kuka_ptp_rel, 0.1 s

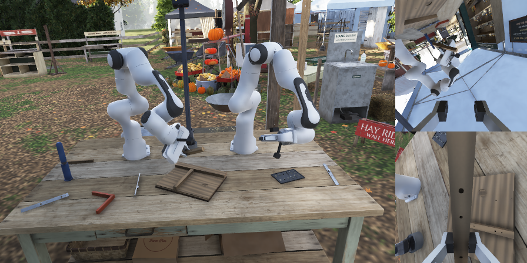R joints 32 6 4 137 62 41 -73, 438 -5 195, -18 60 -78, 81 -36 -46, 18. L joints -44 11 4 148 69 104 -183, 421 394 240, 28 -95 10, 87 30 39, 37. Camera 1645 69 798, -93 -1 -38, 1 100 -5

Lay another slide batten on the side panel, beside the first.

R: PTP_REL {A1 0.24, A2 0.01, A3 0.20, A4 0.82, A5 -2.70, A6 -1.88, A7 -4.27}
R: GRIP(0.0)
